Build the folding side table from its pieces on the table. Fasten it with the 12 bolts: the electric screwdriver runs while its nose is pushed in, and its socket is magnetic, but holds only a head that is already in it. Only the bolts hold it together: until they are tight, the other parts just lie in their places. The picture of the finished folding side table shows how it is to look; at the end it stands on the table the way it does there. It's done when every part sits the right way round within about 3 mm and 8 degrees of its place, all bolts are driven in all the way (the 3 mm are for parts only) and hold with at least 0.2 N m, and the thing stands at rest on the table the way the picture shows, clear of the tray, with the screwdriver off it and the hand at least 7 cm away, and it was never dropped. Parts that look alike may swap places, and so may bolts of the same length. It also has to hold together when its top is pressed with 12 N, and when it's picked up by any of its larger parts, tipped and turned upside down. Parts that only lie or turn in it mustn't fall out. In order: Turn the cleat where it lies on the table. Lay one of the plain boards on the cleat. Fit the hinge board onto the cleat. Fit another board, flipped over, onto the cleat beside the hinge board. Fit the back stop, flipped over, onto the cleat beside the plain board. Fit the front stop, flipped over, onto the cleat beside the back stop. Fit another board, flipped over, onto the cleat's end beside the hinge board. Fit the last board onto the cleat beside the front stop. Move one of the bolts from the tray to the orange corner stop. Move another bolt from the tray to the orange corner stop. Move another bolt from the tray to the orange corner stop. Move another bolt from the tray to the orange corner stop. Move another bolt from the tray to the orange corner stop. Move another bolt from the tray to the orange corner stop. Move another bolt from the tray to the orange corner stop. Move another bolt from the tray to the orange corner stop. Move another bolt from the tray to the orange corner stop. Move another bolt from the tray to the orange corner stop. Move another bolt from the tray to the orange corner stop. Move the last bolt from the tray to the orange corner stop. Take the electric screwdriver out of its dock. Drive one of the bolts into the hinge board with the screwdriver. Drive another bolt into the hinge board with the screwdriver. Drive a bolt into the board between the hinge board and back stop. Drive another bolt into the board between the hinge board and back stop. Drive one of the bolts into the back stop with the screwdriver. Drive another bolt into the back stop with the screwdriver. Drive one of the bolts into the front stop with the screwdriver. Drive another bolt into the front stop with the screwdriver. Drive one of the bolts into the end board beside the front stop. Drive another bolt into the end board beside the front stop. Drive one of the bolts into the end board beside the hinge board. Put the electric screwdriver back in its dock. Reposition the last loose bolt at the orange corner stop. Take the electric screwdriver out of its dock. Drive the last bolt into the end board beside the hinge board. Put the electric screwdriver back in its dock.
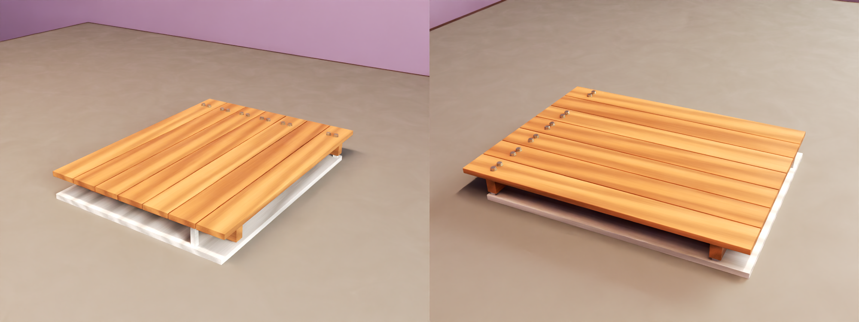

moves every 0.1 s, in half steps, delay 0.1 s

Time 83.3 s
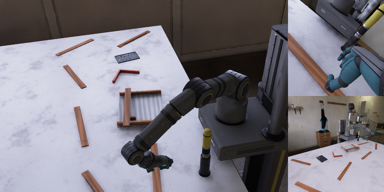C538 R498755459496597523598499520029t513511591i513569591m505537562e535677477

R478556554504534502500
R483556543504524502500
R490552529502516502500e486530503
R495544518
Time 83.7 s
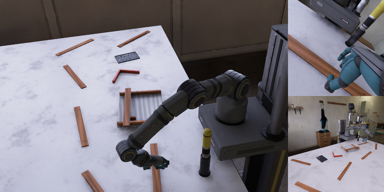C538 R495763466499597525600500506029t513511591i513569591m505537562e532680479

R499532508
R498520504500500500500
hold
hold
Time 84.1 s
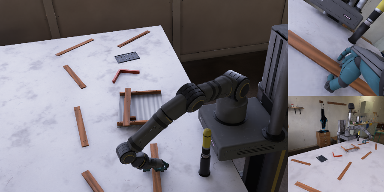C538 R495768467499597526600500503029t513511591i513569591m505537562e530684479

hold
Rt498499500
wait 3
Rt499500499
hold
R500500502t500500499
Rt501500500
R500502502
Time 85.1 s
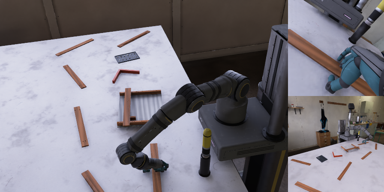C538 R495768467499597526600500504030t512510591i513569591m505537562e530684479

hold
Rt501502500i500498500
R500502502t502508500i501492500
Rt502512500i502488500
Rt501511500i501488500
Ri501495500
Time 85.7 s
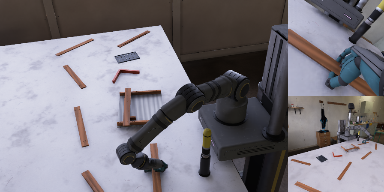C538 R495769467499597526600500504017t514519591i514559592m505537562e530684479

Rt499498499i500497498m500500499
Rt499502498i501493496m500500497
Rt500507497i502489495
Ri502491497m500500497
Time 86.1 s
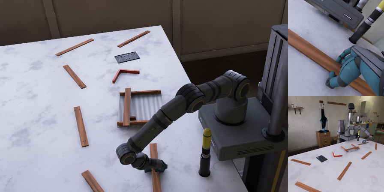C538 R495769467499597526600500504017t514517590i514558591m505537561e530684479

Rt501511497i502488496m500500497
hold
R500502502t501511496i502487495m500500497
hold
R500500502m500500498
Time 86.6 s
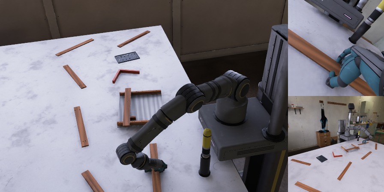C538 R495769467499597526600500504017t514518591i515558592m505537556e530684479

Rm500500498
Rm500500498
hold
Rm500501498
Rm500501499
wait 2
Re463492553
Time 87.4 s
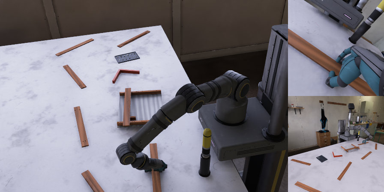C538 R495769467499597526600500504017t514518591i515558592m505538553e530684479

hold
hold
hold
hold
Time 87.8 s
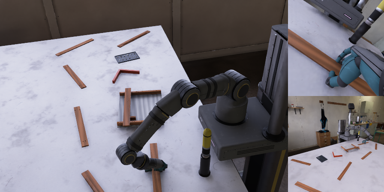C538 R495769467499596526600500504017t514518591i515558592m505538553e526683485

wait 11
R500498500
R500494500
R500482500
R500464502
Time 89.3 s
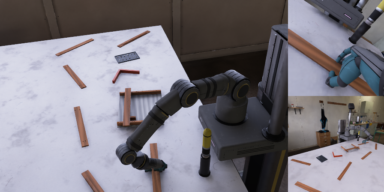C538 R495768467499597526600500504017t514518591i515558592m505538553e526683485

R498442502
R498422504
R498420502
R498430502
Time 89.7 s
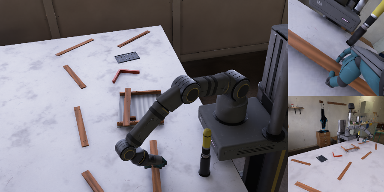C538 R495761467499597526600500504017t514518591i515558592m505538553e527678486

R500452502
hold
Rt501511496
hold
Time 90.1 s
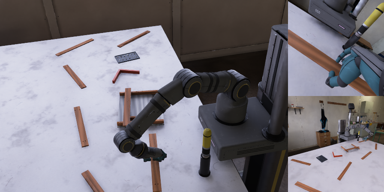C538 R495752467499597526600500504017t514518591i515558592m505538553e529673488

hold
hold
hold
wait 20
Ri501487495
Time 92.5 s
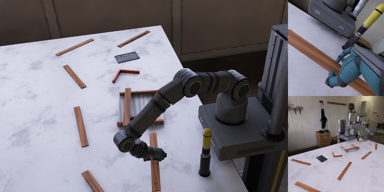C538 R495752467499597526600500504017t515518591i515558592m505538553e529673488

hold
hold
hold
hold
hold
